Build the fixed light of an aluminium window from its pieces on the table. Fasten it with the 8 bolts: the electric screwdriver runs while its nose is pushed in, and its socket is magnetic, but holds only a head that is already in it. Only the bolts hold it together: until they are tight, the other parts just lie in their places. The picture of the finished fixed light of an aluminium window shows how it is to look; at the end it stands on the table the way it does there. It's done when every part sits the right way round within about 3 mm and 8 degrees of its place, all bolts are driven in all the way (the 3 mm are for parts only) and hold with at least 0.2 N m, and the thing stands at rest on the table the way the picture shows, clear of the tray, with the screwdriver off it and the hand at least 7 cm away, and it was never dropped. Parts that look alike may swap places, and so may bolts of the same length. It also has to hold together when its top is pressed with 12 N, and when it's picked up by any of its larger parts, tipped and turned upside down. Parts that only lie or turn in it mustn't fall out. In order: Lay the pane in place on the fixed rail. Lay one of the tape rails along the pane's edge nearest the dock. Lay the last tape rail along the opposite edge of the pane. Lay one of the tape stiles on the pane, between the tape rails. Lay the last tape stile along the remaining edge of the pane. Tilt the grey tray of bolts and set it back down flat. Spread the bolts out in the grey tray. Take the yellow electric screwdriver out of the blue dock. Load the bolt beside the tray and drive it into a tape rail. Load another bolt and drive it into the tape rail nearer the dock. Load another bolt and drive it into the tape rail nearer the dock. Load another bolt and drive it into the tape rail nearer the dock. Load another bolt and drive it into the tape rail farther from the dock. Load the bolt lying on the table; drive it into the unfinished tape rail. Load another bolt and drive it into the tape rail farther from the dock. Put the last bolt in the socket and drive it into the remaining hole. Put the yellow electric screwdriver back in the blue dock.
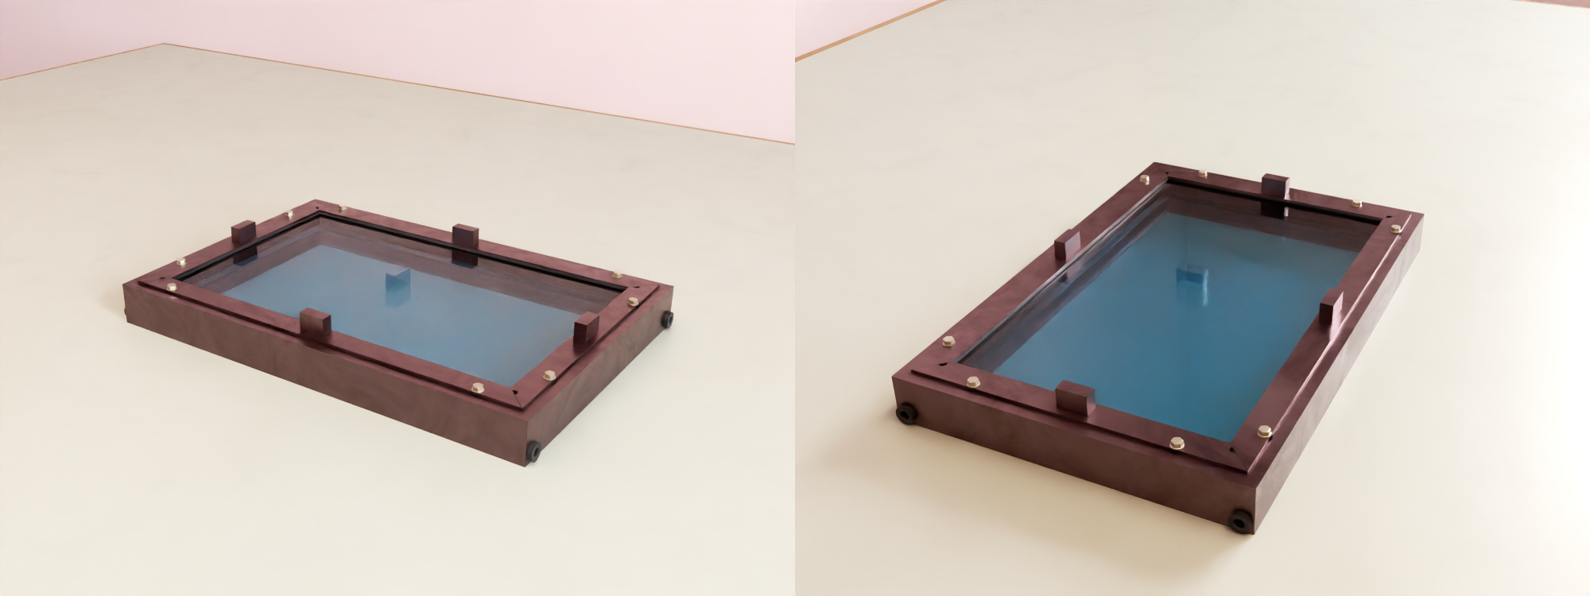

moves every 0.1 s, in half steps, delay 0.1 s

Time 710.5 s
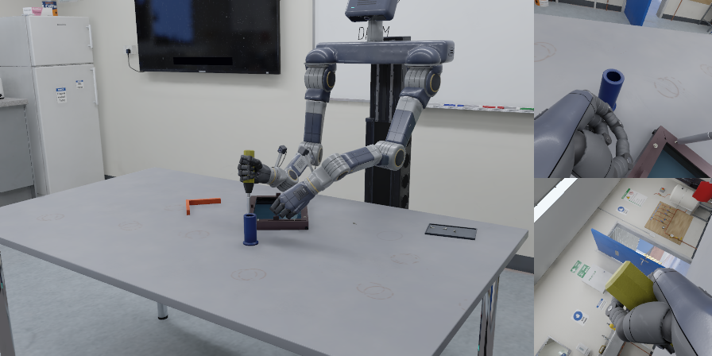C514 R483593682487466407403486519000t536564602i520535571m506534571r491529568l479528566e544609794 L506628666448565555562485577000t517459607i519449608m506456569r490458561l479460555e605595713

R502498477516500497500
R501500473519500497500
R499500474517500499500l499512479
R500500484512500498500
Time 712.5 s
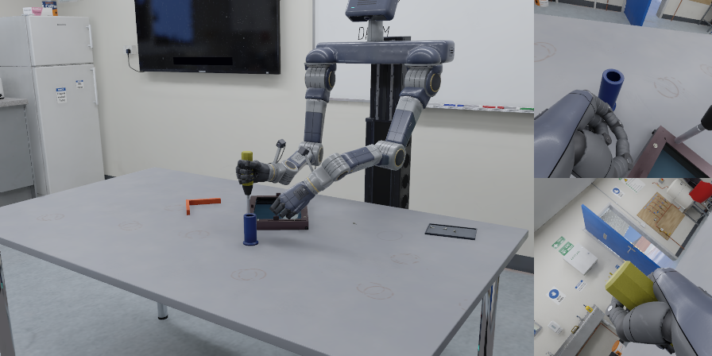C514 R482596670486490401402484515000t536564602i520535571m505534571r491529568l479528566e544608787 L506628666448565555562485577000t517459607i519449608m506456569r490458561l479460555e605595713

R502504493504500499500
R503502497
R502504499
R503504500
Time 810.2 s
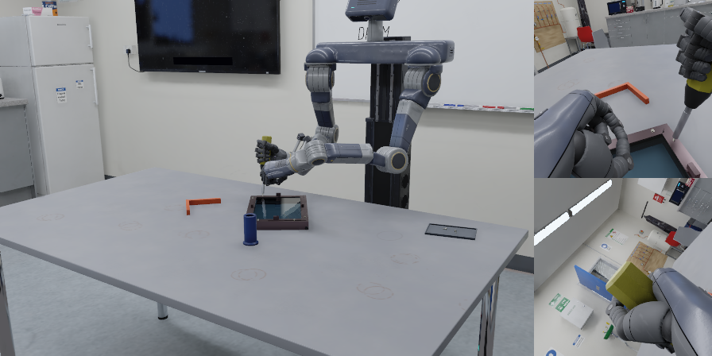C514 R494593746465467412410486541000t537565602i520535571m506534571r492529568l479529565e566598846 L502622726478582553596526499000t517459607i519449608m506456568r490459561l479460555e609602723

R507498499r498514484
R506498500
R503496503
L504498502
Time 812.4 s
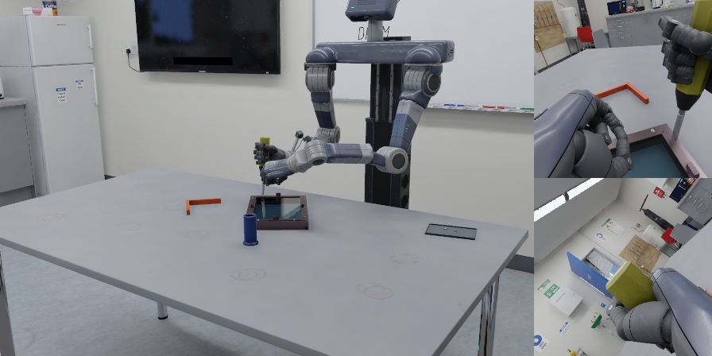C514 R493595741465479409409484538000t536565602i519535571m505534571r491529568l479529565e568600844 L503622726478582553596526499000t517459607i519449608m506456568r490459561l479460555e609602724

R503498503
hold
R503498503l498512480
R503498503
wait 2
R499500493506502498500
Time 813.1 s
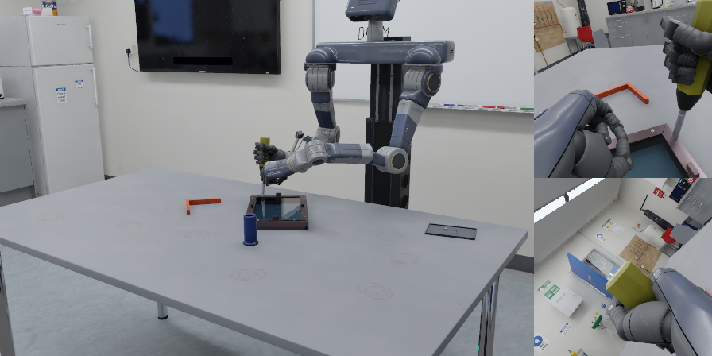C514 R493595741465478409409484538000t536565602i520535571m505534571r491529568l479529565e568600844 L503622726478582553596526499000t517459607i519449608m506456568r490459561l479460555e610602724

R496502483512502495500
R495502478515500496500
R495502478515498496500
R493504480515500496500
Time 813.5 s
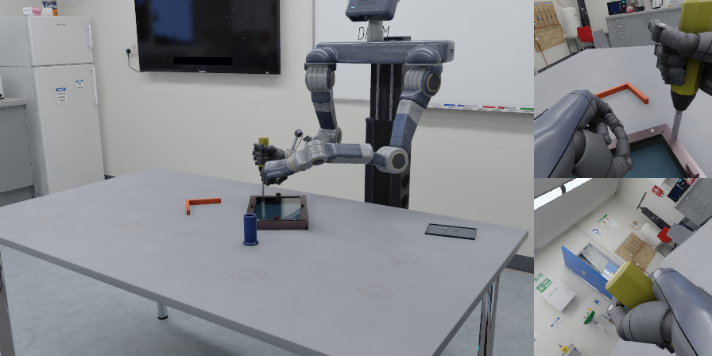C514 R491596738464487408409484538000t536565602i520535571m505534571r491529568l479529565e569601841 L503622726478582553596526499000t517459607i519449608m506456568r490459561l479460555e609602724

R493504480513500497500
R497504484509500498500
hold
R500502497t498508495
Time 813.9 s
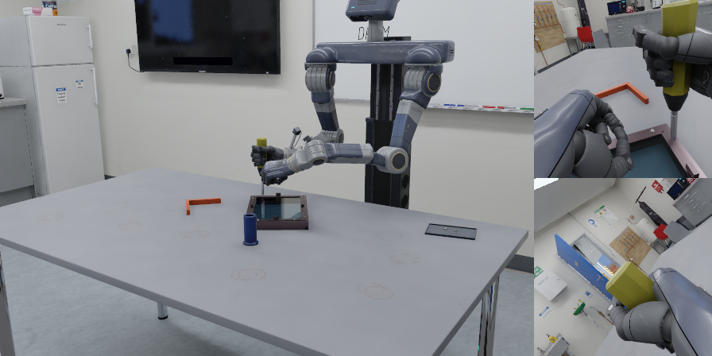C514 R490597734464495407408483536000t536565602i520535571m506534571r491529568l479529565e570602838 L503622726478582553596527499000t517459607i519449608m506456568r490459561l479460555e609602724

R502504499
R502504499
R502506499m499512486
hold
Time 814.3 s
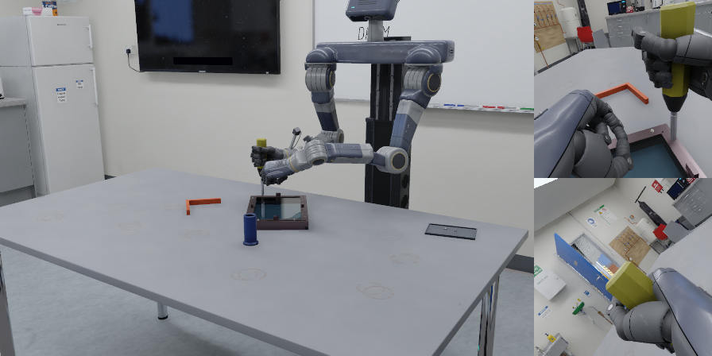C514 R490597734464496407408483536000t537565602i520535571m506534571r491529568l479529565e570602837 L503622726478582553596527499000t517459607i519449608m506456568r490459561l479460555e609602724

R502504499
R502504499
R503506500
hold
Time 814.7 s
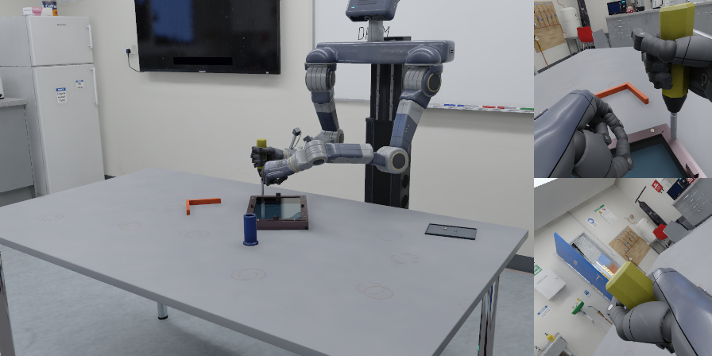C514 R490598734464496407408483536000t537565602i520535571m505534571r491529568l479529565e570603837 L503622726478582553596527499000t517459607i519449608m506456568r490459561l479460555e609602723

R502506499
R502506499m500512486
R502506499
R502506499
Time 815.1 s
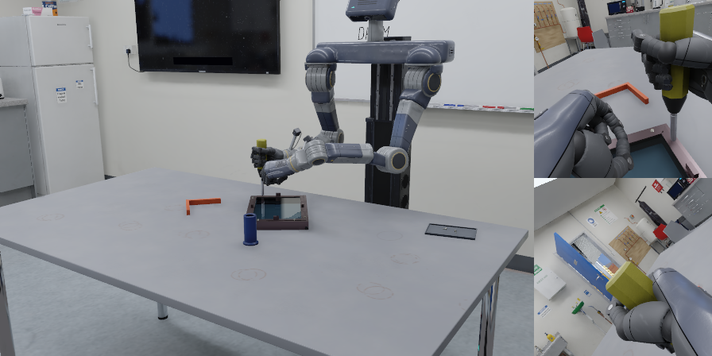C514 R490598734464496407408483536000t537565602i520535571m505534571r491529568l479529565e570603837 L503622726478582553596527499000t517459607i519449608m506456568r490459561l479460555e609602723

R502506499
R502508499
hold
Ri502509482
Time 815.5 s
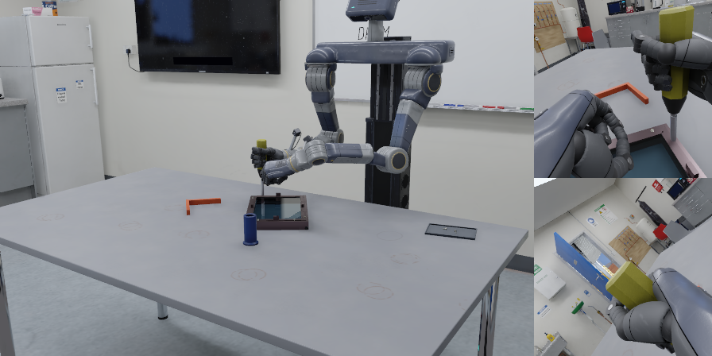C514 R490598733464497407408483536000t537565602i520535571m506534571r491529568l479529565e570603837 L503621726478582553596527499000t517459607i519449608m506456568r490459561l479460555e609602723

hold
hold
R503508500l499512480
hold
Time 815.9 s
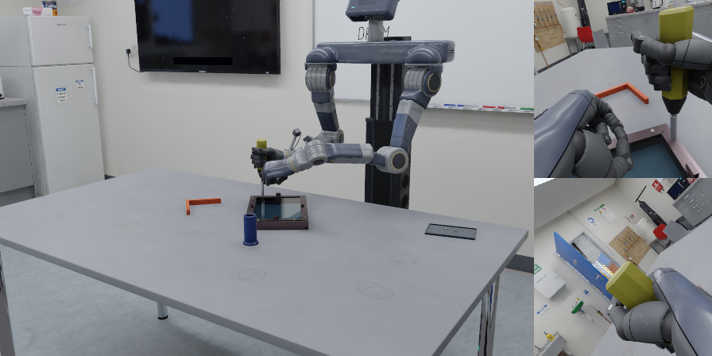C514 R490599733464497407408483536000t537565602i520535571m506534571r491529568l479529565e570603837 L503622726478582553596527499000t517459607i519449608m506456568r490459561l479460555e609602723

hold
Rr498514484
hold
hold
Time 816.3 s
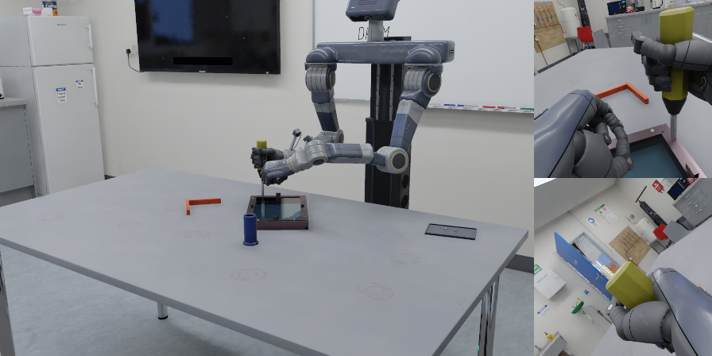C514 R490599733464497407408483536000t537565602i520535571m506534571r491529568l480529565e570603837 L503621726478582553596527499000t517459607i519449608m506456568r490459561l479460555e609602723

hold
hold
Rl498511480
hold
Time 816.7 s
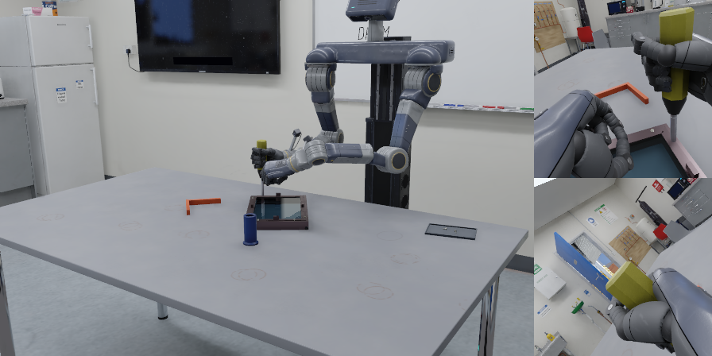C514 R490599733464497407408483536000t537565602i520535571m506534571r491529568l480529565e570603837 L503622726478582553596527499000t517459607i519449608m506456568r490459561l479460555e609602723

hold
hold
Ri501510483
hold
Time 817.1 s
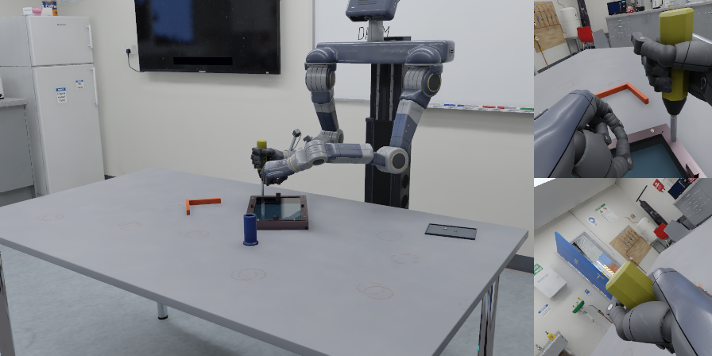C514 R490599733464497407408483536000t537565602i520535571m506533571r491529567l479529565e570603837 L503621726478582553596527499000t517459607i519449608m506456568r490459561l479460555e609602723

hold
hold
Rr498514485
R502506499
Rl499512480
hold
hold
Rt497507496
Rm499512487
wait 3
Rr499514485
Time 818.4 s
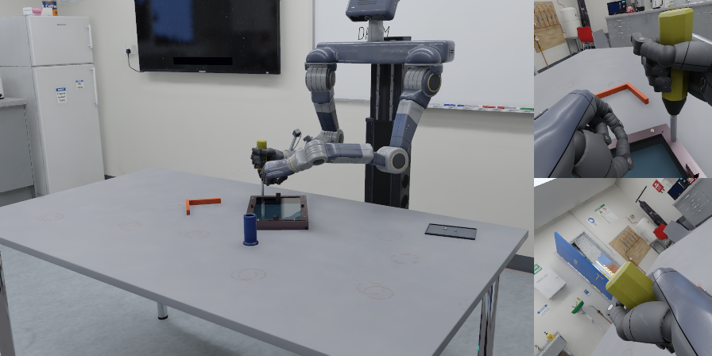C514 R490599733464497407408482536000t536565602i520535571m506534571r491529568l479529565e570603837 L503621726478582553596527499000t517459607i519449608m506456568r490459561l479460555e609602723

hold
Rl498512481
hold
hold
hold
Rr498514485
hold
Ri502510483
hold
Rm500512487
Rt497508495
hold
hold
hold
hold
Rm500512486
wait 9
Rm499512486
L503500500
R503498503 L515500493497500500500
R504492507 L531498484496498498500
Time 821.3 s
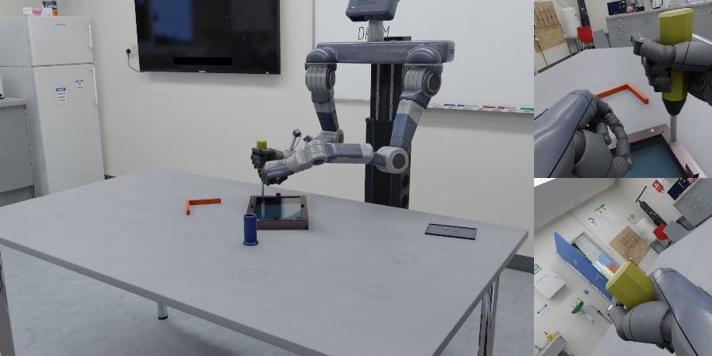C514 R490599733464497407408482536000t536565602i520535571m505533571r491529568l479529565e570603837 L503622726478582553596527499000t517459607i519449608m506456568r490459561l479460555e610602724

R505486506 L553498476493494495500
R510480499498498501500 L572500468492492494500
R520470480498492501500t498507495 L584498463492492494500
R533466459500488500500l499512481 L591496460491492492500
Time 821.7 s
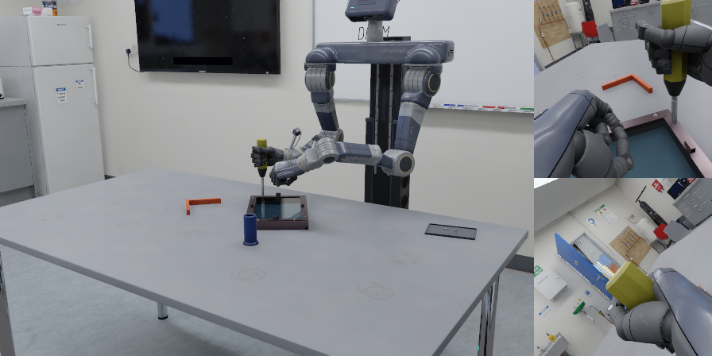C514 R491596733466495406408483535000t536565602i520535571m505533571r491529568l479529565e570602838 L515622719479585547597523502000t517459607i519449608m506456569r490459561l479460555e620607727

R541468440500486500500 L593496458491490492500
R546468424500482500500r498514486e477518467 L592498457491490492500
R549464419502480499500 L595500457489492491500
R549462419502478499500 L596500458489492491500
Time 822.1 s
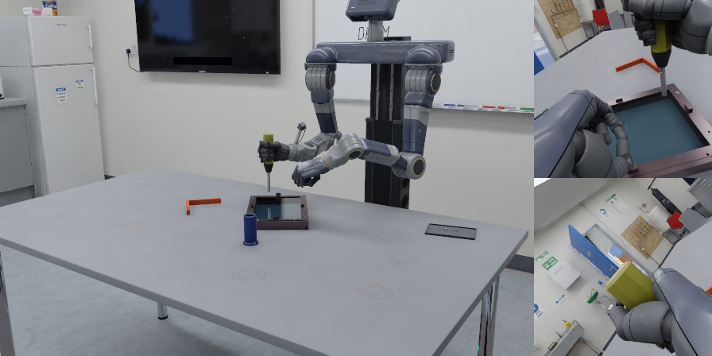C514 R499590721475494403405483525000t537566601i520535571m505533571r491529568l479529565e568605833 L533621711479589540598519508000t517459607i519449608m506456569r490459561l479460555e628609731

R549462422503480500500r498514485 L596500461491490492500
R552466422503480500500 L596502461491492492500
R555466422501478502500 L594500460491492492500
R552464422500478500500 L594498460489490491500
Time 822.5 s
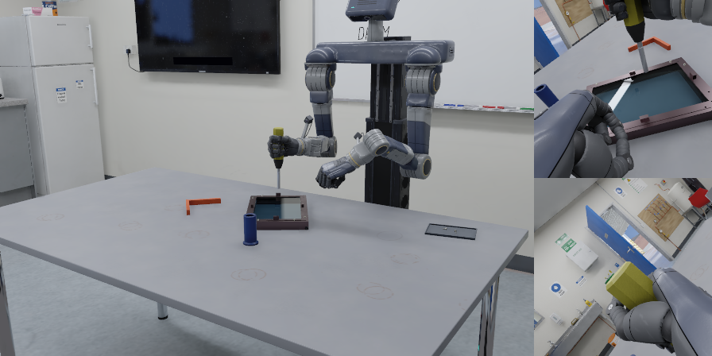C514 R510582703490494401402483510000t537566601i520535571m505534571r491529568l479529565e562609822 L553622702482593532598514513000t517459607i519449608m506456569r490459561l479460555e635611737

R553464424502480499500 L594500460489490491500
R557464425502482499500m500512486l498511481 L594502460491492492500
R563468429500484497500 L595504457491492492500
R568470432500484497500 L595504454489492491500
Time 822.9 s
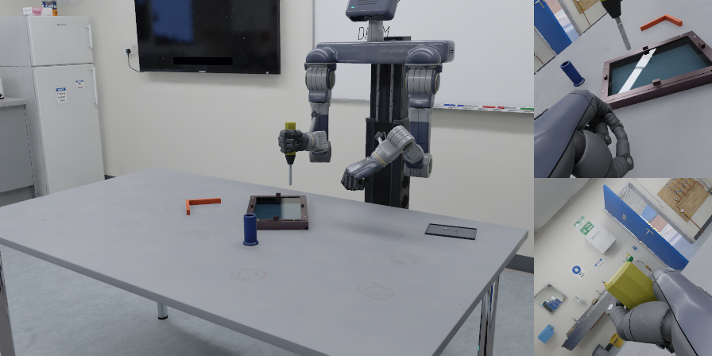C514 R523574685506493400401484495000t537566601i520535571m505534571r491529568l479529565e555611809 L574622692485596524597510520000t517459607i519449608m506456569r490459561l479460555e639611743

R575472437499486496500 L595502457489492491500
R578474440499488496500i501510484 L593502461491490492500
R580474443498490494500 L591500462491490492500
R580474449498492494500 L591498462489490491500
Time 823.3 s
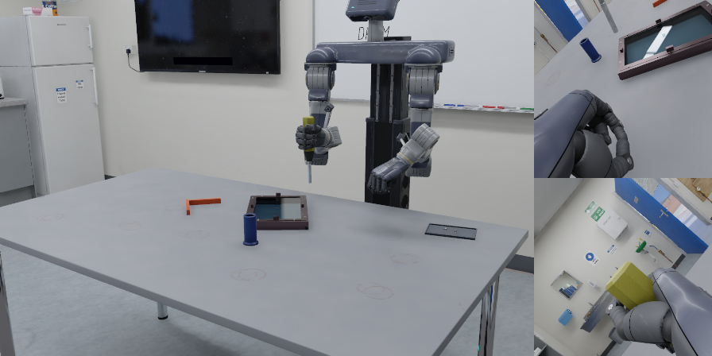C514 R539569670516491402402487485000t537566601i520535571m505534571r491529568l479529565e550610794 L594623682489598516596506527000t517459607i519449608m506456569r490459561l479460555e639611744

R579478454498492494500t497507496 L591498460489490491500
R573480459498492494500 L593498458491492492500i500502499
R555484469497494497500 L591500460491492492500t500500499i500500499m500500502r500500501l500500501
R536488480499496498500 L590502461494494492500t500503500i499495500m500501503r500500502l500500502
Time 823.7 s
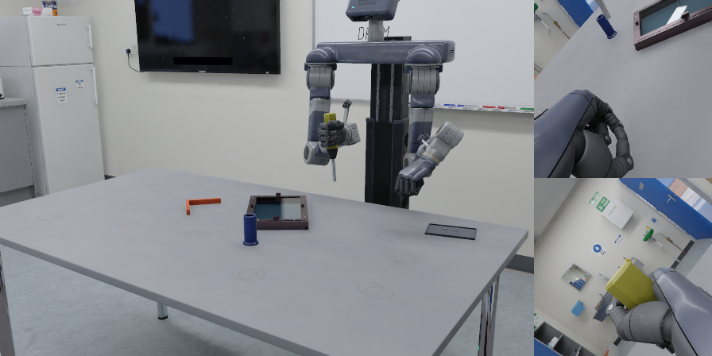C514 R556564659522487403403491479000t536566601i519535571m505534571r491529568l479529565e550606780 L614623673494600508594503533000t517459607i519449608m506456569r490459561l479460555e637611739

R518492493l499512480 L587510458500502494500t500506500i499492500m500500505l501501503
Rr499514484 L580518456507512496500m500501503r500500502e514486423
R500498503 L558520464512518498500m500500502r500500502l500500502e541486437
L536520475513518500500m500500501r500500502e560488457
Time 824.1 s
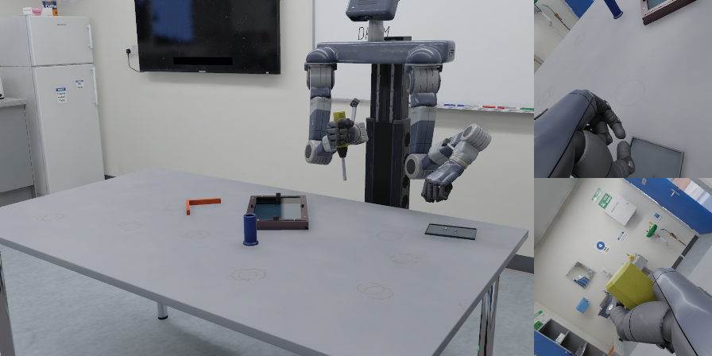C514 R561562656523486404403492478000t536566601i519535571m505534571r491529568l479529565e551605776 L635626662498600509595499530000t517464607i518442607m506457573r490459563l479461558e641608724

L527520482514516501500l500500501e562486468
L526520484514516501500r500501501e555480466
L524520482514518501500r500501501e549476462
Ri502510483 L526530478518522503500
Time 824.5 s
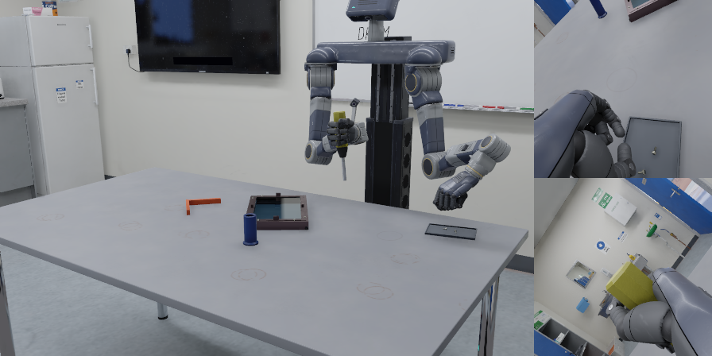C514 R561562656523486404403491478000t536566601i519535571m505534571r491529568l479529565e550605776 L642631658499598521599497517002t517465607i518441608m506457574r490459565l479461559e654604716

L531546471522526505500
L522548476518522503500
L509540492
Rr498514484 L500526503
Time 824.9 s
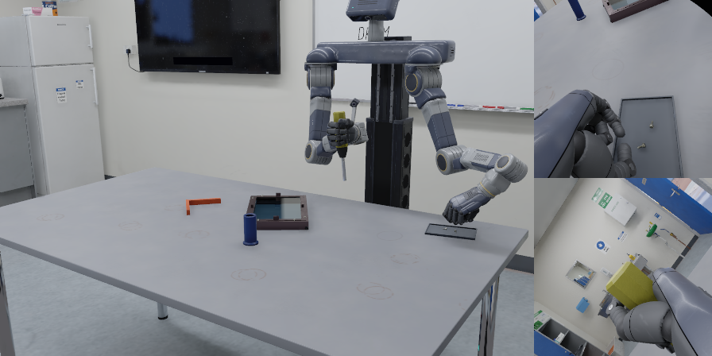C514 R561563656523486404403491478000t536566601i520535571m505533571r491529568l479529565e550605776 L647640652501594535600499500002t517465607i518441608m506457574r490460566l479461559e658598706

hold
hold
hold
hold
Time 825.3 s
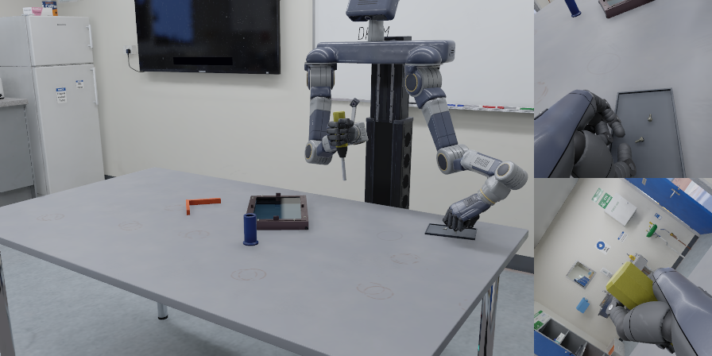C514 R561562656523486404403491478000t536566601i520535571m505533571r491529568l479529565e551605777 L647643653502594534600498500002t517465607i518441608m506457574r490460566l479461559e658598706

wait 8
Rt498507496
hold
hold
hold
hold
hold
Rr498514485
hold
hold
hold
hold
L501500504
L499504511500492500500
L499508517500486500500
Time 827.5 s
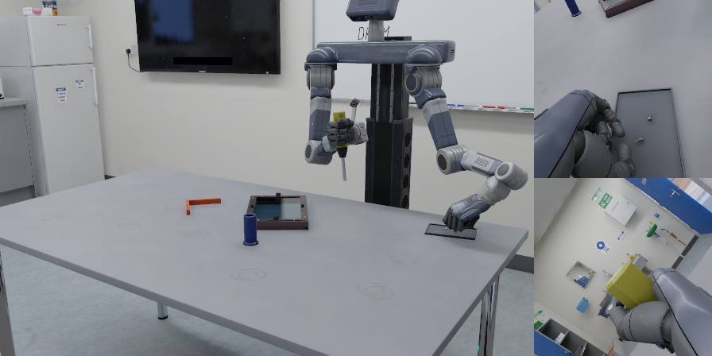C514 R561562656523486404403491478000t536565602i520535571m505533571r491529568l479529565e550605776 L647643653501594534600498501002t517465607i518441608m506457574r490460566l479461559e658598706

Ri502510484 L500514521500482500500
L500516518500484500500
L499516511
L500512506500498500500
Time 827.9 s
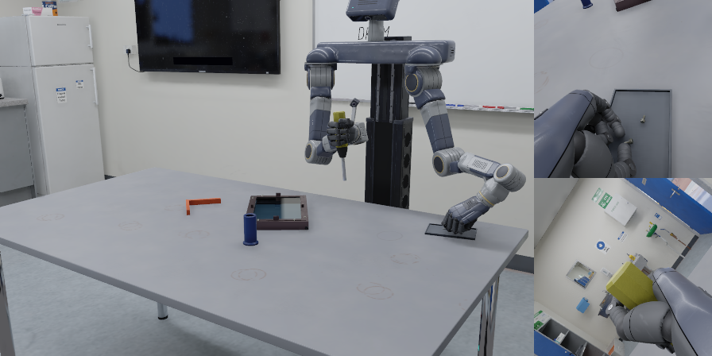C514 R561562656523486404403491478000t536565602i520535571m505533571r491529568l479529565e550605777 L647647657497594534599498513002t517465607i518441608m506457574r490460566l479461559e656602712

hold
hold
Rl498511481
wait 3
L500500503
L500504503
hold
Rr499514484 L500502503500498500500i500499501
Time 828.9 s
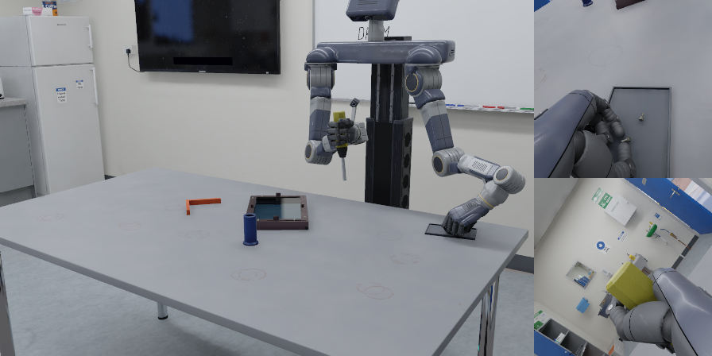C514 R561562656523486404403491478000t536565602i520535571m505534571r491529568l479529565e551605776 L647648657497594534599498513001t518465606i518441607m506457574r490460566l479461559e656602712

Rl499512480
Lt500501501
Li499499501
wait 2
Lt499501501
Li499498502
hold
Lt499496501i500504501
Lt500496500
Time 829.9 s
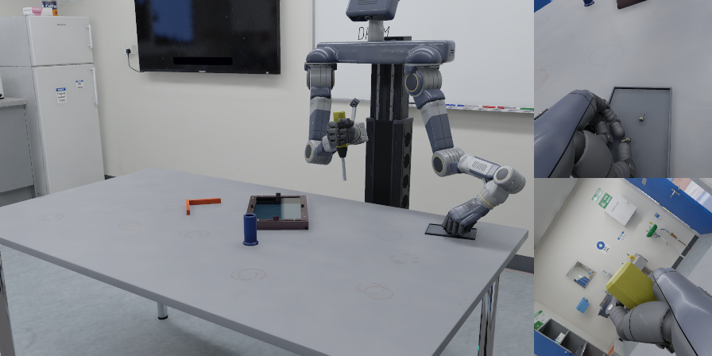C514 R561562656523486404403491478000t536565602i520535571m506533571r492529568l479529565e550605776 L647648657497594534599499514000t517465606i518442608m506457574r490460566l479461559e656602712

Li501505500
Rr498514485 Lt500498500i501505500
hold
Lt500498500
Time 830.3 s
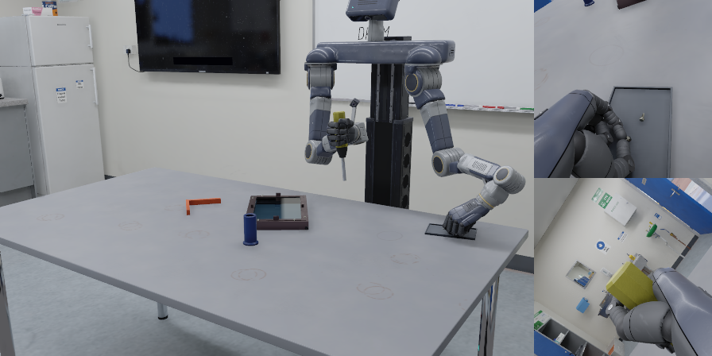C514 R561562656523486404403491478000t536565602i520535571m506533571r491529568l479529565e550605776 L647648657497594534599498514000t518461606i519447608m506457574r490460566l479461559e656602712

Rt497507496 Lt500501500
Li500501499m500500499r500500499l500500499
Lm500500498r500500498l500499498
Lt500499500e492502496
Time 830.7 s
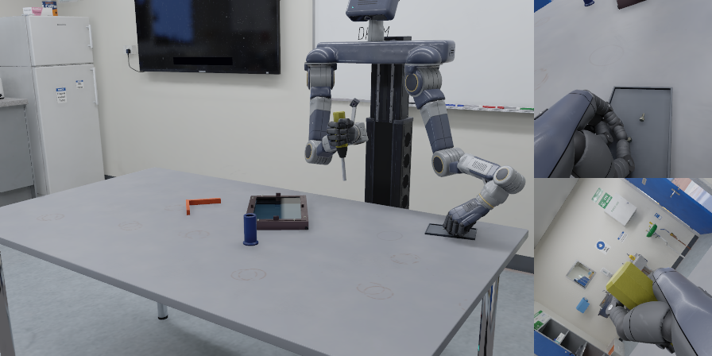C514 R561562656523486404403491478000t536565602i520535571m506533571r491529568l479529565e550605776 L647648657497594534599498514000t518461606i519448607m506457573r490460565l479461559e656602712

Li500501500m500500498
Lt500497499i500504499m500500498r500499498l500500499
Lt501495498i501505498m500500497r500500497l500500498
L498496504m500500497r500500497
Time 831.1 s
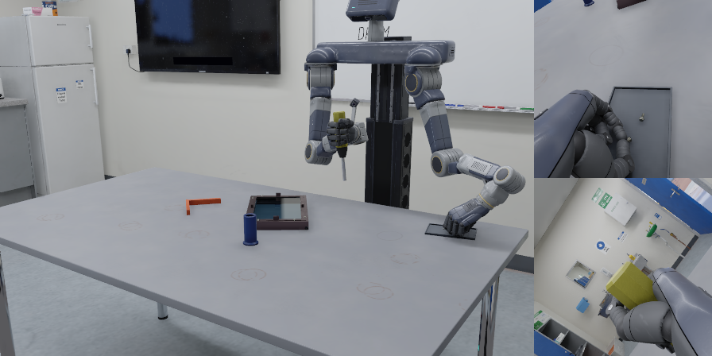C514 R561562656523486404403491478000t536565602i520535571m506533571r491529568l479529565e551605776 L647648657497594534599499514000t518461606i519448608m507457571r490459563l479460557e655602712

Ri502510483 L498486504m500500497r500500497l501499498
L498476504t500495497m500500497r500500497l501499498
L500472503m500500497l500499498
L500480503i500505497m500500497r500499497l500500498
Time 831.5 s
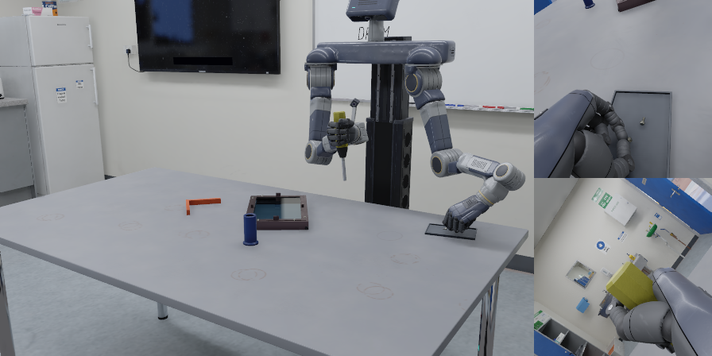C514 R561562656523486404403491478000t536565602i520535571m506533571r491529568l479529565e551605776 L646645657497594534599498514000t518461606i520448608m507456567r490459559l479459554e655603712

L500490503m500500497l500500498
Lm500499498l500499498
L500498503m500499498r500499498
Rt498507496 Lm500499499l500499499
Lr499499499
hold
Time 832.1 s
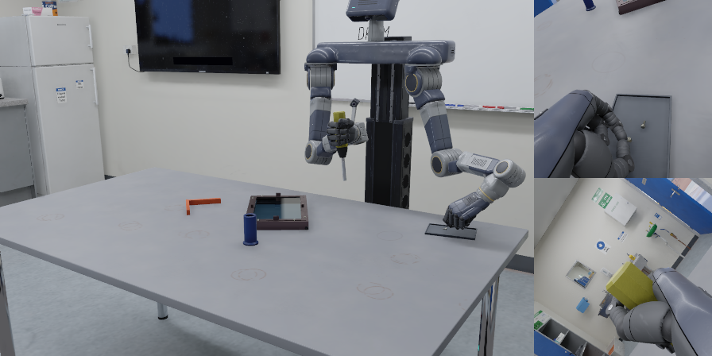C514 R561562656523486404403491478000t537565602i520535571m506533571r491529568l479529565e551605776 L646643657497594534599498514000t517461606i519448608m507455563r490457556l478458551e655603712

hold
Lr500499500
hold
L497494503497498500500
L491482508493492498500
L482468515486482496500
L471452524478470492500
L462438529472462492500
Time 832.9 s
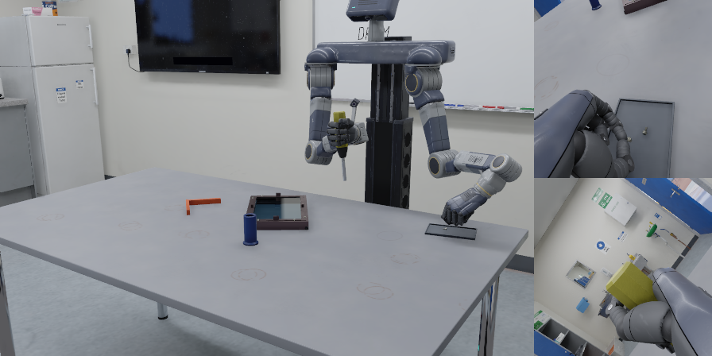C514 R561563656523486404403491478000t537565602i520535571m506533571r491529568l479529565e551605776 L644640658496596529598498521000t517461606i519448608m507455563r490457556l478458551e653605717

L448432531476458494500
L434434527490460501500
L425448519512470514500
Rl498511480 L418466511530482527500
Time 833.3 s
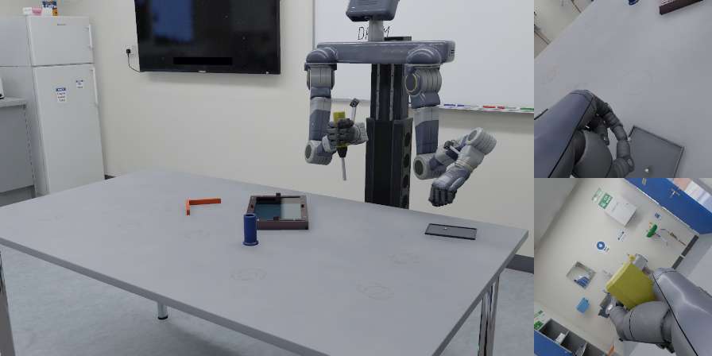C514 R561562657523486404403491478000t537565602i520535571m506533571r491529568l479529565e551605776 L631624664493599513586500551000t517461606i519448608m507455563r490457556l478458551e644610732

L417482504542490535500
L418490499549496537500
L418494496551498538500
Rt497507495 L418494499551498538500
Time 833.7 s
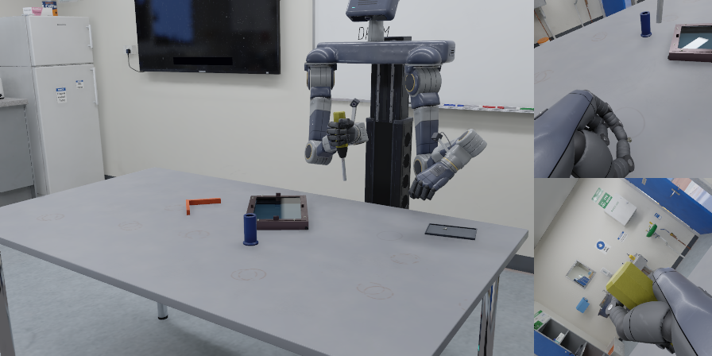C514 R561563656523486404403491478000t537565602i520535571m506533571r491529568l479529565e551605776 L614621665471587539582502557000t517461606i519448608m507455563r490457556l478458551e644609727

L416494500549496540500
L413496503549496540500
L413496503551496538500
Ri501510484 L414496504551496538500
